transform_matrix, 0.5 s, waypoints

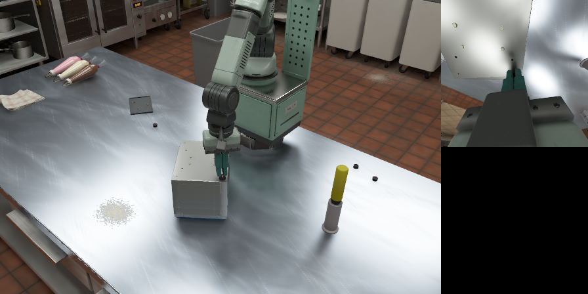R 429 180 173, 3 4 -100, -78 62 0, 6. Camera 1136 790 892, -62 -54 -57, -66 75 0
matrix: -0.619 -0.785 0.026 0.429 -0.784 0.620 0.036 0.180 -0.045 0.002 -0.999 0.173; gripper: 0.006

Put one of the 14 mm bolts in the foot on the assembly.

matrix: -0.999 0.000 0.041 0.424 0.000 1.000 0.000 0.190 -0.041 0.000 -0.999 0.171; gripper: 0.000
